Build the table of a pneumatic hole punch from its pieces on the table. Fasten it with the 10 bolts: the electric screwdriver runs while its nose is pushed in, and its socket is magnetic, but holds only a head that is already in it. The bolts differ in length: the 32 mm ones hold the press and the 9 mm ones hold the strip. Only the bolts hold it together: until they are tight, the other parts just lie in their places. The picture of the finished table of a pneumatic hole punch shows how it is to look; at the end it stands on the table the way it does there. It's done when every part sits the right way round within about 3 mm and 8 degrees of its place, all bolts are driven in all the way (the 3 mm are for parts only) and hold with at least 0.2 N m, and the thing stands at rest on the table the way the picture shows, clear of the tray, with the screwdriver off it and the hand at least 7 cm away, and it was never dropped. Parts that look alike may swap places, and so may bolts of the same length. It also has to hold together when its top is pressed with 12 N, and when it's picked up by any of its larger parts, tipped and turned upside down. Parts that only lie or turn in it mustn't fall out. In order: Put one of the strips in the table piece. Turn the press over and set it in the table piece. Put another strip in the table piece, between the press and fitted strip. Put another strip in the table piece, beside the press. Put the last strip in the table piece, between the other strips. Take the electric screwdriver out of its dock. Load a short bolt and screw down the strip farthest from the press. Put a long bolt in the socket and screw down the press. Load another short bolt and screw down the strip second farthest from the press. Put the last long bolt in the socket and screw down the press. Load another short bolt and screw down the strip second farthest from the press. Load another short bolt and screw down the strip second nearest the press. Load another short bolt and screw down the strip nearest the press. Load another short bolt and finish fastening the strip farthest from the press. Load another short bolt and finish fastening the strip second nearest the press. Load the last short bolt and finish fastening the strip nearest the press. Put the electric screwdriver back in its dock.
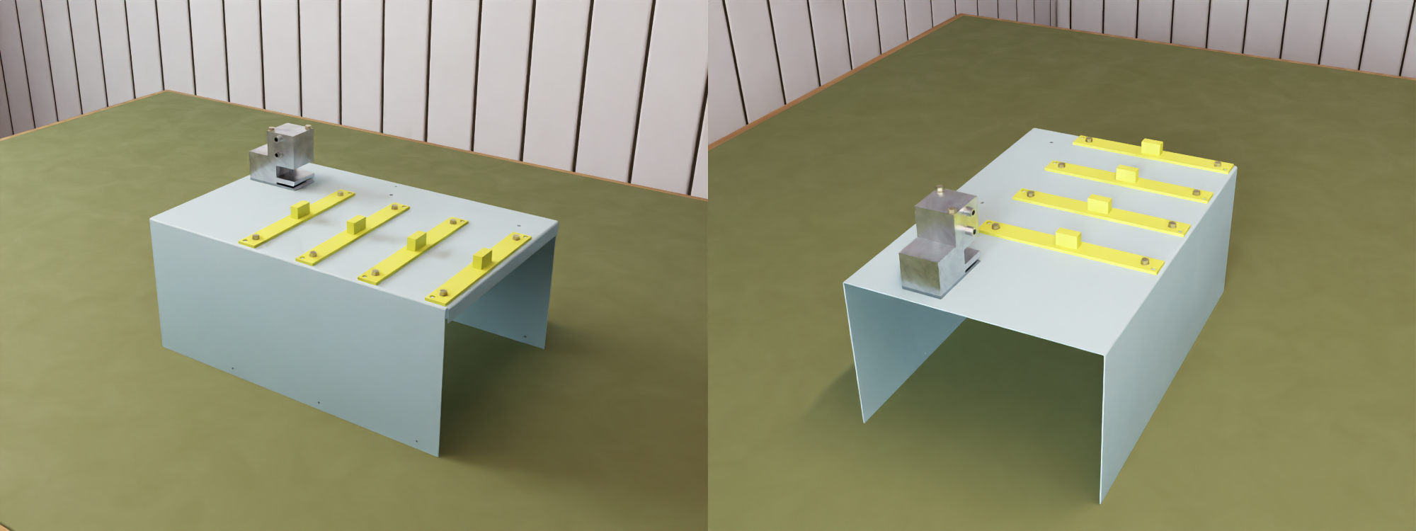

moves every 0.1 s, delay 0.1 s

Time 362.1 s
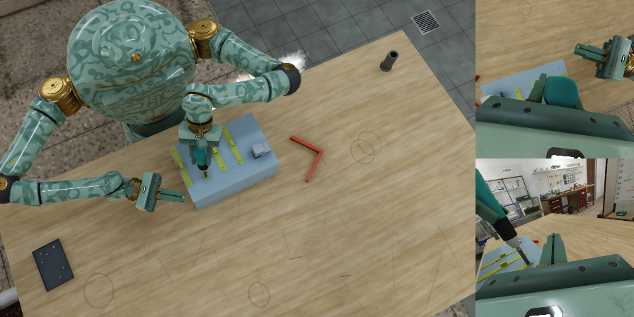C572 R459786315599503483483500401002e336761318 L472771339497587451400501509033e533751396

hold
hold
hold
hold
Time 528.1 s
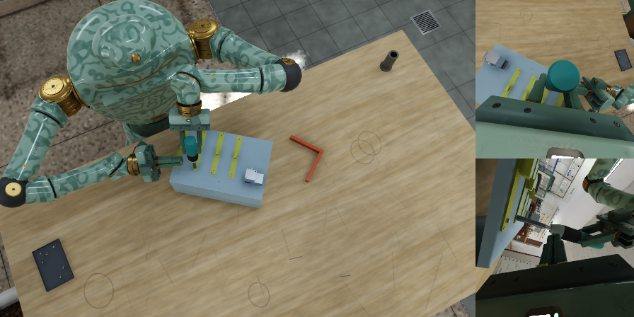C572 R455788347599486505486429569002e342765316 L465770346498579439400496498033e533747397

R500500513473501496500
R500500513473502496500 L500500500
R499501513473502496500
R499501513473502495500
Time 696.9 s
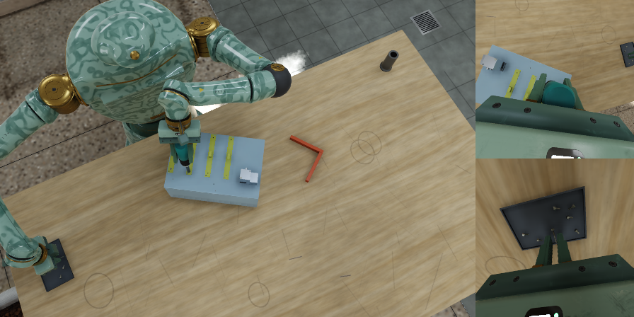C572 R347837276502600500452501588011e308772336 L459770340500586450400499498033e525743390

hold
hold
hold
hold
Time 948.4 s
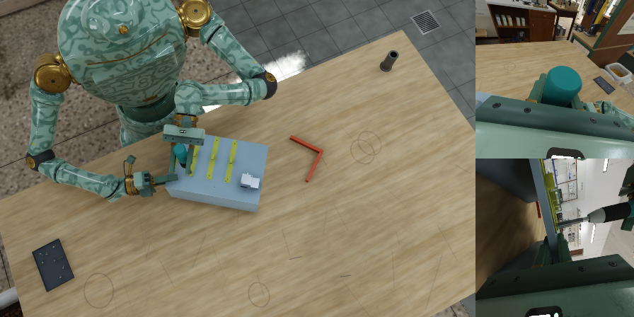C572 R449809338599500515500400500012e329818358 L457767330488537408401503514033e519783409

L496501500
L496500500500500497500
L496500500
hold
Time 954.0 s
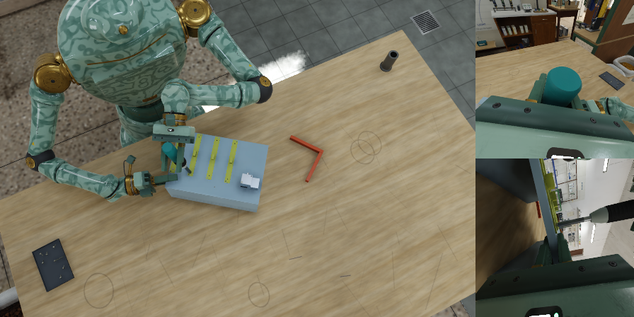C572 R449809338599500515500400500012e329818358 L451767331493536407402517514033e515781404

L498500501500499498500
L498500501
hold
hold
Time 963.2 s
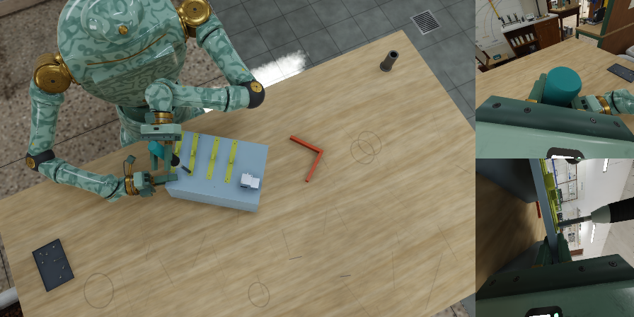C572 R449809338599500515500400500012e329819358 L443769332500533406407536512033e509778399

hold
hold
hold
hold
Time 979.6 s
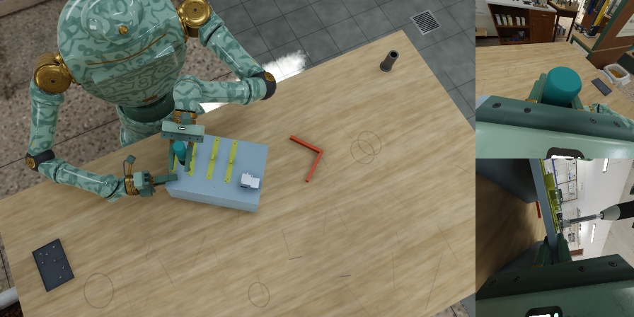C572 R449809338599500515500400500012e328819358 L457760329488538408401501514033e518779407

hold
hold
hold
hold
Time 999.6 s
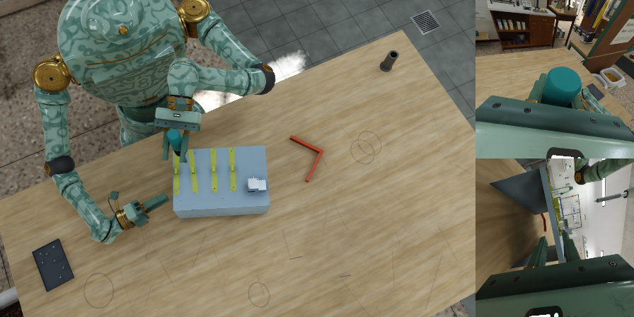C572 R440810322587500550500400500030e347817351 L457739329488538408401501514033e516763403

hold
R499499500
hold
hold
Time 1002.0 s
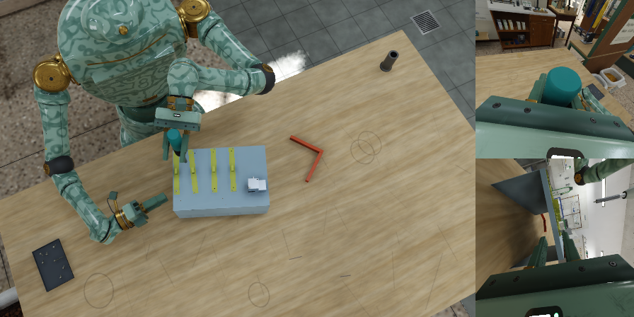C572 R440810322587500550500400500030e346817351 L457739329488538408401501514033e516763403

hold
hold
hold
hold
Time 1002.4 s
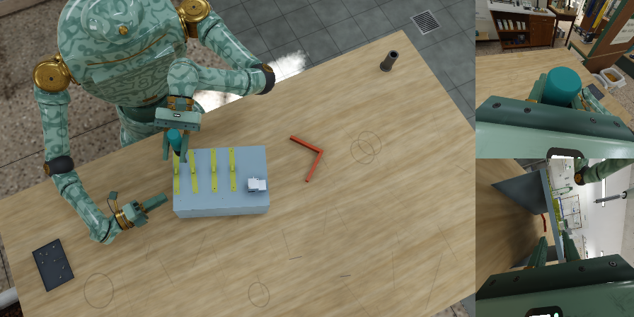C572 R440810322587500550500400500030e346817351 L457739329488538408401501514033e516763403

hold
hold
hold
hold
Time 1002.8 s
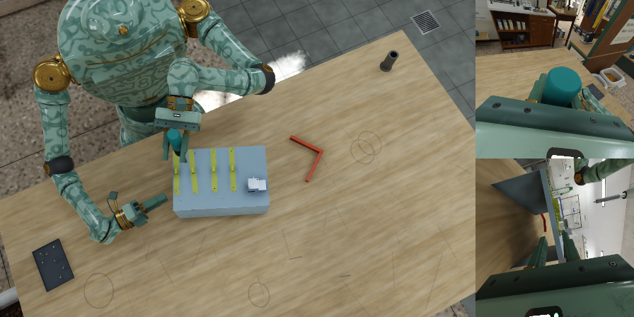C572 R440810322587500550500400500030e346817351 L457739329488538408401501514033e516763403

hold
hold
hold
hold
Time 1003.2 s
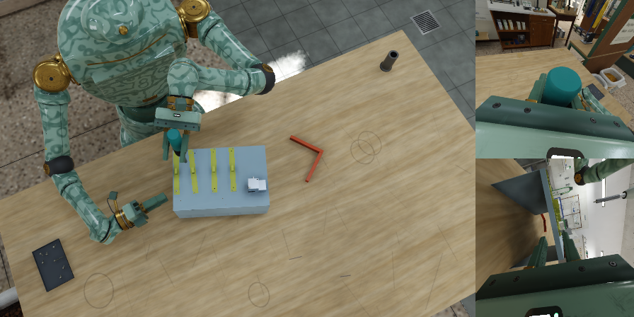C572 R440810322587500550500400500030e346817351 L457739329488538408401501514033e516763403

hold
hold
hold
hold
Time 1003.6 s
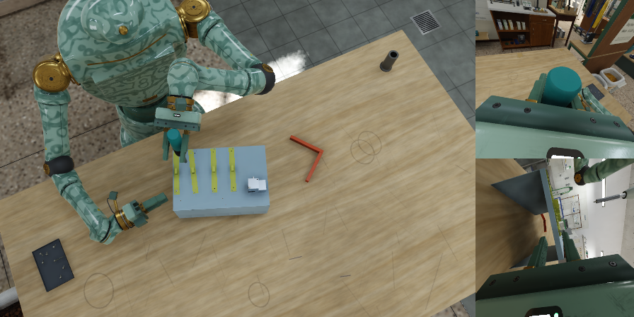C572 R440810322587500550500400500030e346817351 L457739329488538408401501514033e516763403

hold
hold
hold
hold
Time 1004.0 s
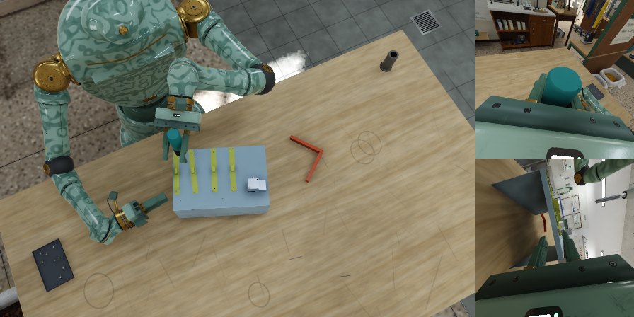C572 R440810322587500550500400500030e346817351 L457739329488538408401501514033e516763403

hold
hold
hold
hold
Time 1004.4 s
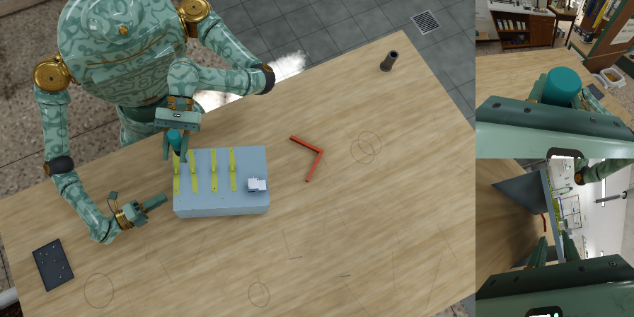C572 R440810322587500550500400500030e346817351 L457739329488538408401501514033e516763403

hold
hold
hold
hold
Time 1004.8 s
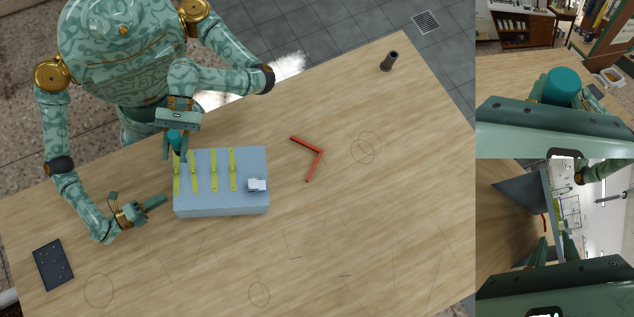C572 R440810322587500550500400500030e346817351 L457739329488538408401501514033e516763403

hold
hold
hold
R498499500
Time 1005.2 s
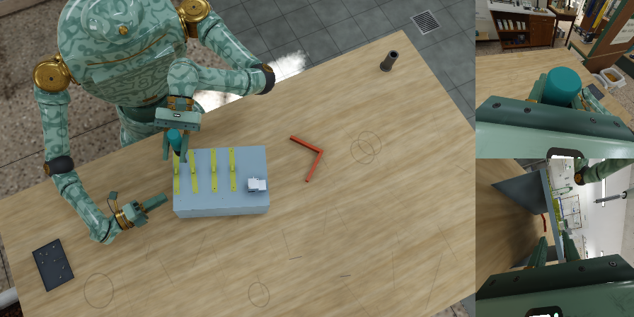C572 R440810322587500550500400500030e346817351 L457739329488538408401501514033e516763403

R495499498
R490498497502500501500e497503502
R486496496505501502500e495505505 L499499501
R483495496510503505500 L497501499
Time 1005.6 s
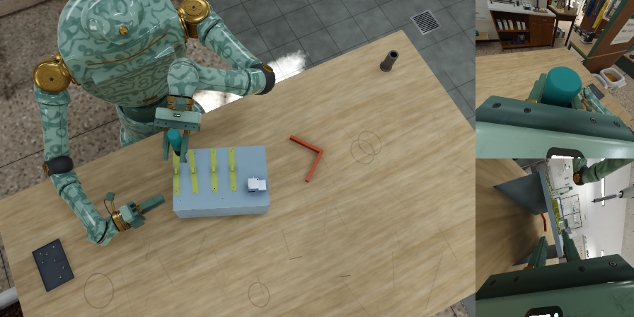C572 R437810321587500550501400498030e345817351 L457739329488538408401501514033e516763403

R481493496515505508500 L493503498500501500500
R482491498519506509500 L486507494500503500500
R484490500522507510506e476500508 L479512490500504500500
R485489501524507510500 L473518486500505500500
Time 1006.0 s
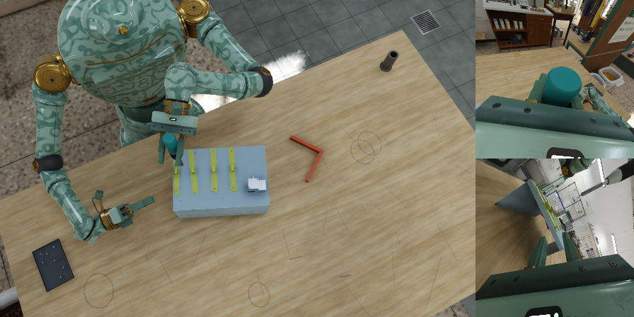C572 R429806319591500541514406469036e334817354 L451743326485538409401501517033e512766400

R485488500524507510510 L467522484500507500500
R485488499524508509500e477498508 L464524484500508500500
R485489499525508508510e480500510 L464525484500508500500
R485490499525507507500 L465525483500507500500
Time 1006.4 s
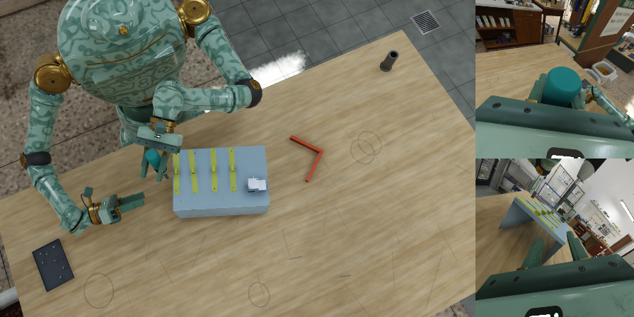C572 R423802319595500531520423439056e326816356 L439752319476538411403501526033e506771396

R485490500525507507506e477492508 L465526483500507500500
R484490500525508506500 L466526484500507500500
R484489500525508505500e480496511 L468526486500507500500
R484489500526507504500e483497511 L471528489500506500500
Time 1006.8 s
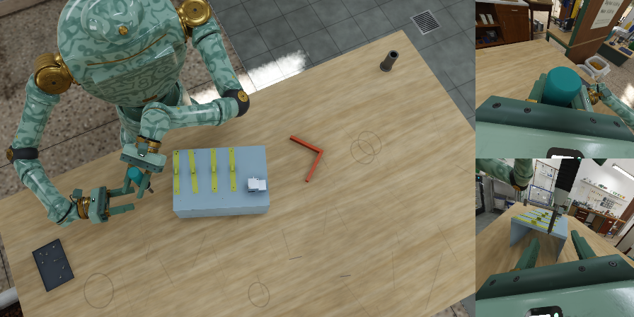C572 R416798318598500520518454413062e316813360 L424764311467538414407501536033e496779391

R485489499526507503500e484496511 L476529491500505501500
R487490499523507503500 L484526495
R489492501519506502500e484490507 L493521499500501500500
R492493502513504501500 L498515501
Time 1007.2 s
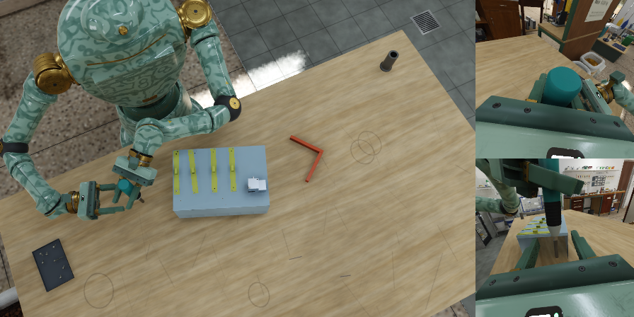C572 R410794318600500509509489401062e308810365 L415776308462538416409500541033e490786391

R495495501508502501500e495499504 L501508501
R497497500504501500500 L501503501
hold
L500499501
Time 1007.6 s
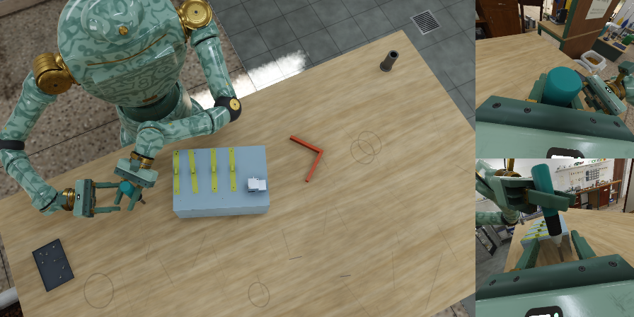C572 R408793318600500506506500400062e305809367 L415779308462538416409500541033e490790392

hold
hold
hold
hold
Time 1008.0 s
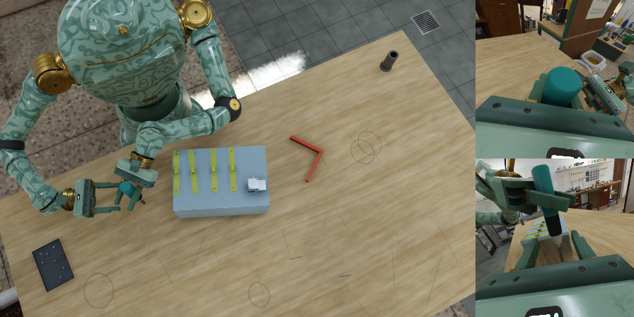C572 R408793318600500506506500400062e305809367 L415779308462538416409500541033e490790392

hold
hold
hold
hold
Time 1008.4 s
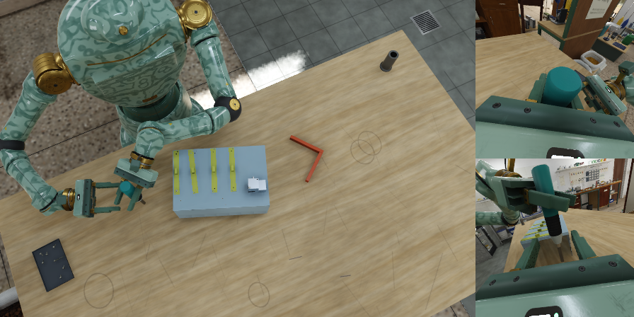C572 R408793318600500506506500400062e305809367 L415779308462538416409500541033e490790391

hold
hold
hold
hold
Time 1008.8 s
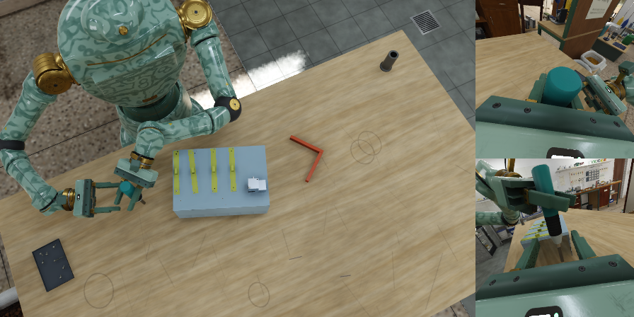C572 R408793318600500506506500400062e305809367 L415779308462538416409500541033e490790391

hold
hold
hold
hold
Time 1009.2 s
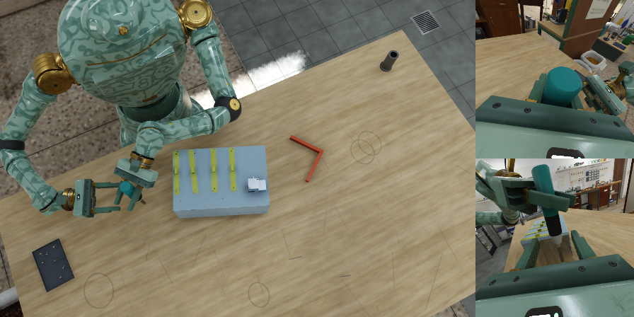C572 R408793318600500506506500400062e305809367 L415779308462538416409500541033e490790391

hold
hold
hold
hold
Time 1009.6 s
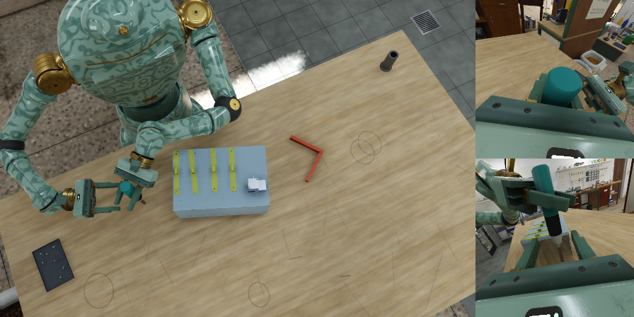C572 R408793318600500506506500400062e305809367 L415779308462538416409500541033e490790391

hold
hold
hold
hold
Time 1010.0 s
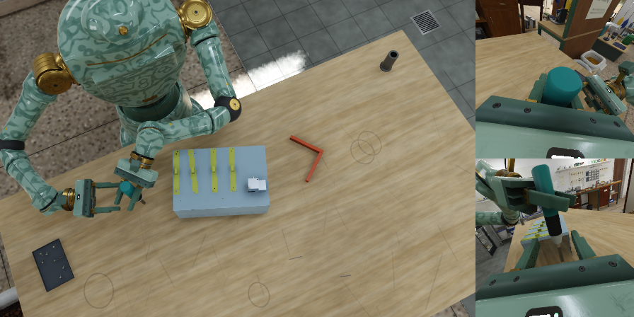C572 R408793318600500506506500400062e305809367 L415779308462538416409500541033e490790391

hold
hold
hold
hold
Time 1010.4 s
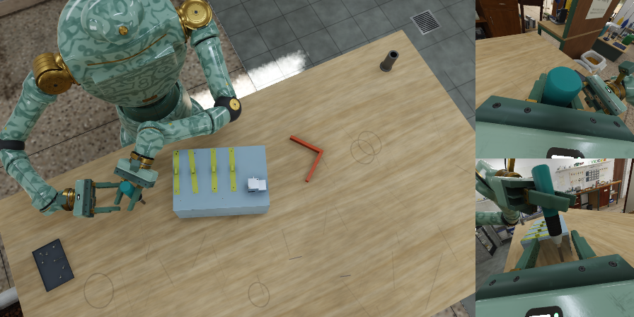C572 R408793318600500506506500400062e305809367 L415779308462538416409500541033e490790391

hold
hold
hold
hold
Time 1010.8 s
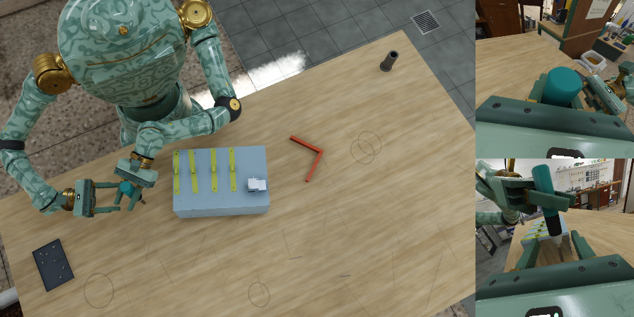C572 R408793318600500506506500400062e305809367 L415779308462538416409500541033e490790391

hold
hold
hold
hold
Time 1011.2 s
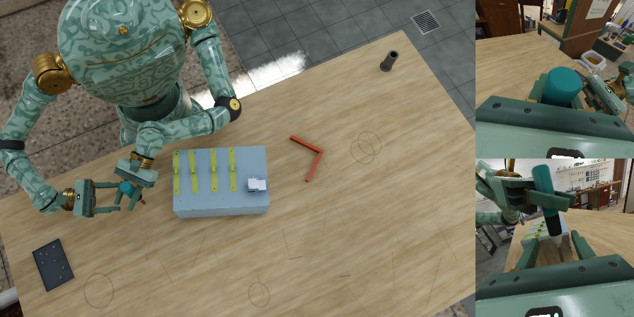C572 R408793318600500506506500400062e305809367 L415779308462538416409500541033e490790391

hold
hold
hold
hold
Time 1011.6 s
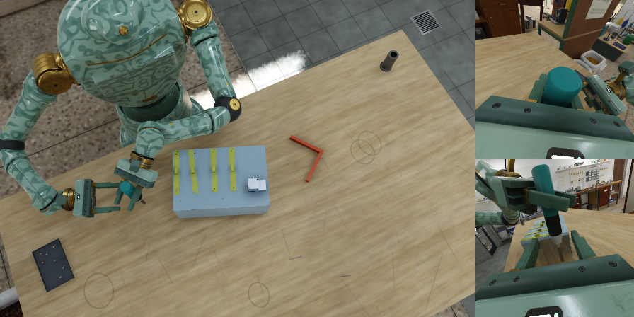C572 R408793318600500506506500400062e305809367 L415779308462538416409500541033e490790391

hold
hold
hold
hold
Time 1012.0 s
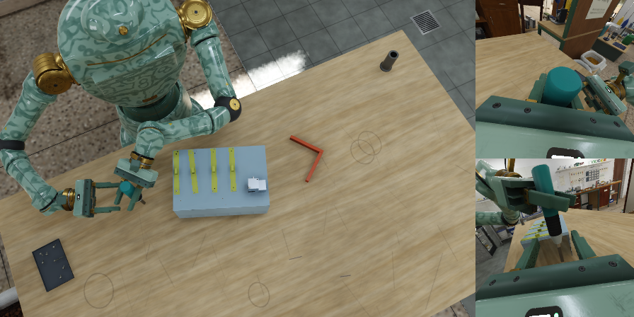C572 R408793318600500506506500400062e305809367 L415779308462538416409500541033e490790391

hold
hold
hold
hold
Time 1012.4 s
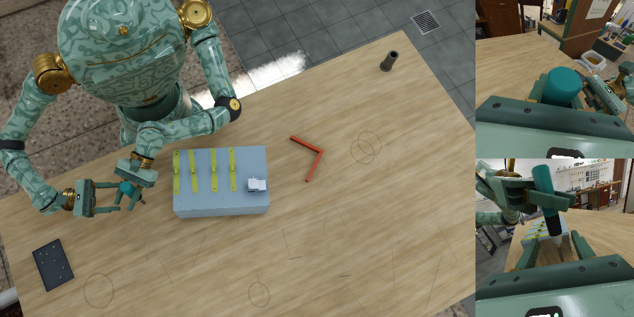C572 R408793318600500506506500400062e305809367 L415779308462538416409500541033e490790391

hold
R502499501
R504499501500500500503
R508499502500500501500
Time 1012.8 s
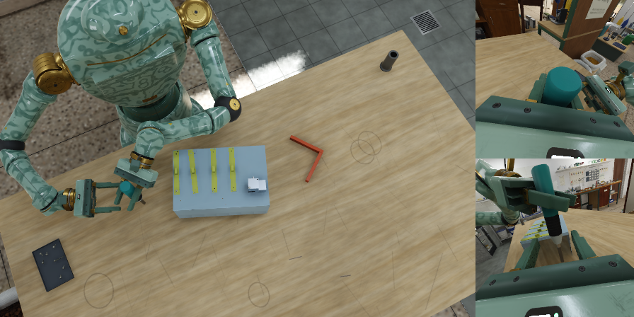C572 R409793318600500506506500400063e305809366 L415779308462538416409500541033e490790391

R512499502500500501492
R516498502
R519498502500500501497
R521498502
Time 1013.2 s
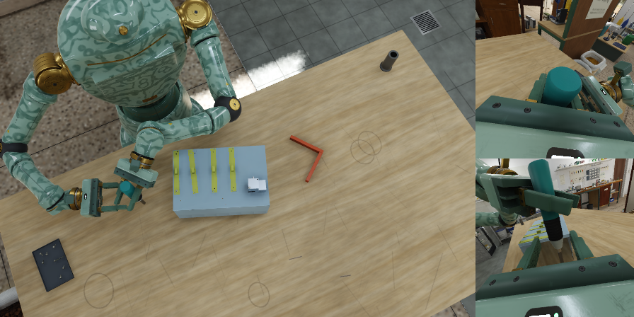C572 R416792319600501506506500400055e309809363 L415779308462538416409500541033e490790391

R520499502500500501497
R517499502
R514499501
R511499501
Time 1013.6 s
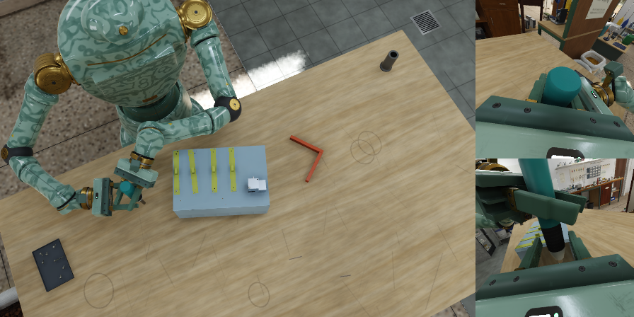C572 R424792319600502507507500400052e314810359 L415779308462538416409500541033e490790391

R508499501
R505500501
R503500501500500500503
hold
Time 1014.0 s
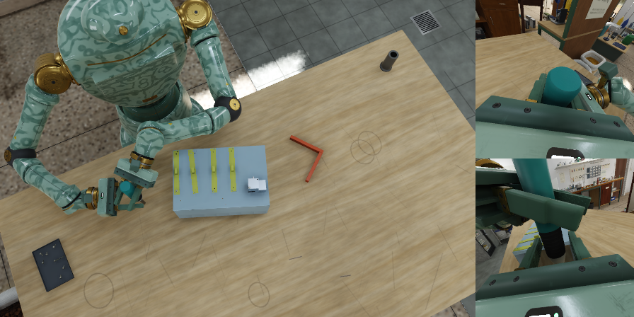C572 R426792319600502507506500400052e316810358 L415779308462538416409500541033e490790391

R500500501500501500495
R500499501500501500485
R500499501500500500500
hold
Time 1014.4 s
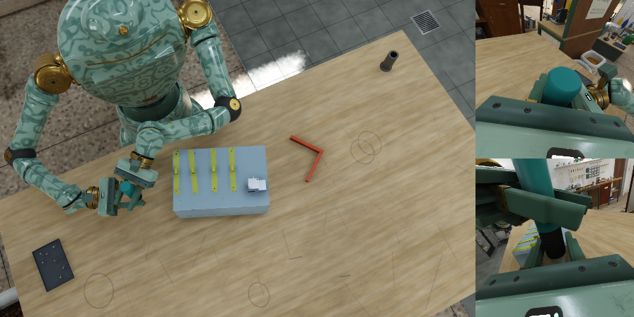C572 R426793319600502506506501400040e316810358 L415779308462538416409500541033e490790392

hold
R500499501500500500460
hold
L500499501
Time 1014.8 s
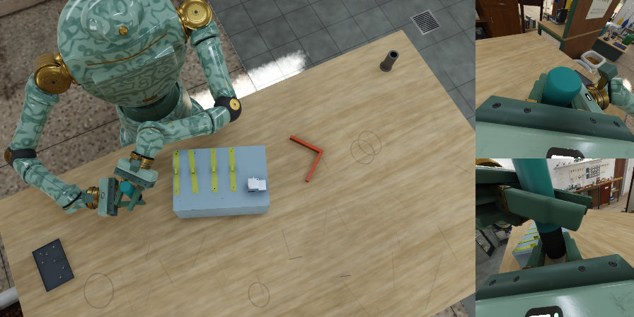C572 R426793319600502506506501400034e316810358 L415779307462538416409500541033e490790391

hold
hold
hold
hold
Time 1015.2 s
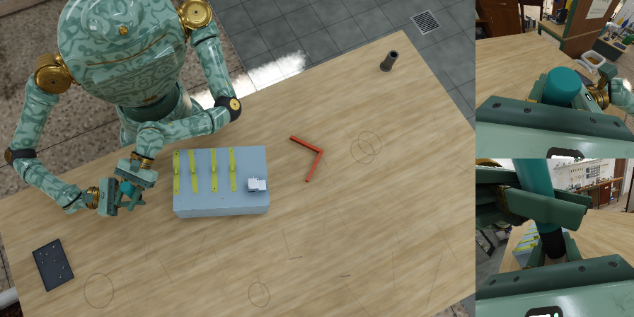C572 R427793319600502506506501400034e316810358 L415779307462538416409500541033e490790391

hold
hold
hold
L500499501500501500500
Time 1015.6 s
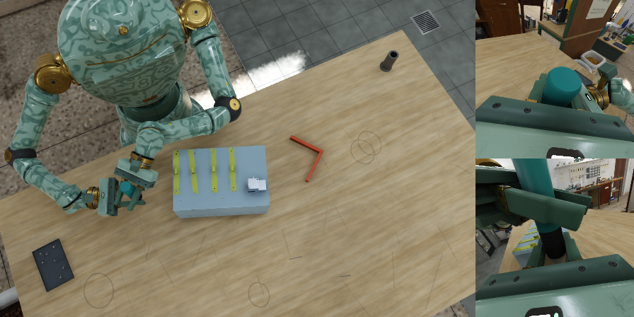C572 R427793319600502506506501400034e316810358 L415779307462538416409500541033e490790391

hold
hold
R499499502
hold
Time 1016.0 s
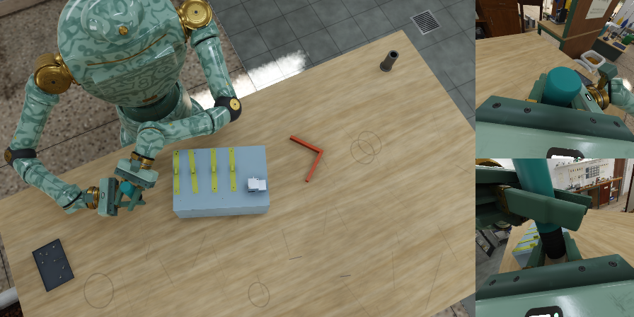C572 R427793319600502505505501400034e316810358 L415779307462538416409500542033e490790392

hold
hold
hold
hold
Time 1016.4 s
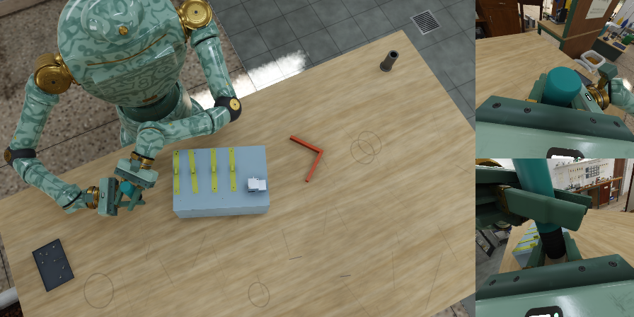C572 R426793319600502505505501400034e316810358 L415780307462538416409500541033e490790392

hold
hold
hold
hold
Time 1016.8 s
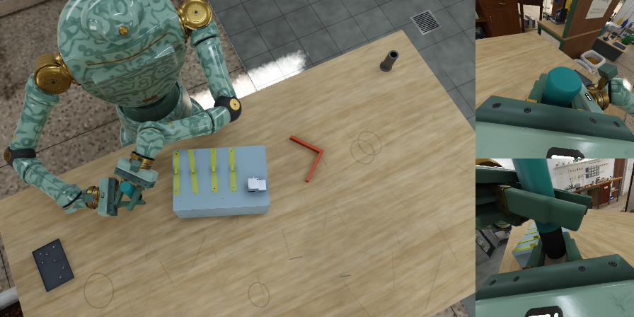C572 R426793319600502505505501400034e316810358 L415780307462538416409500541033e490790392

hold
hold
hold
hold
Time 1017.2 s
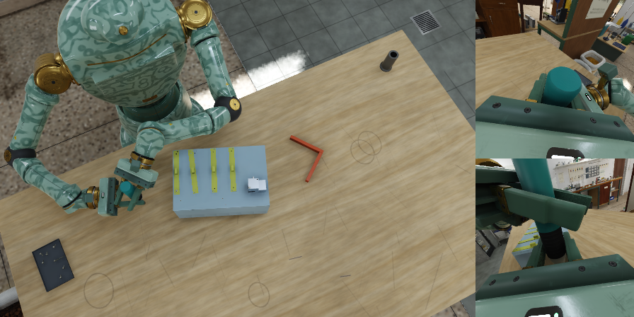C572 R426793319600502505505501400034e316810358 L415780307462538416409500541033e490790392

hold
hold
L500499501500500500517
hold
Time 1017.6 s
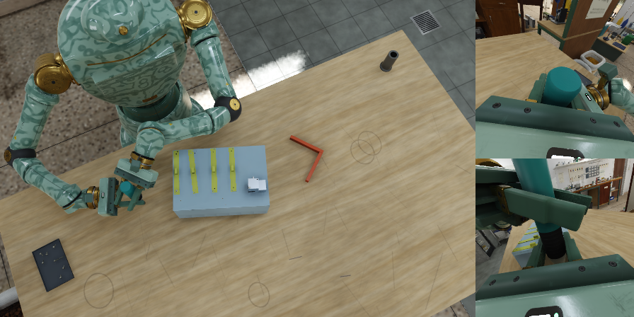C572 R426793319600502506506501400034e316810358 L415779307462538416409500541047e490790392

hold
hold
L500499501500500499506
hold
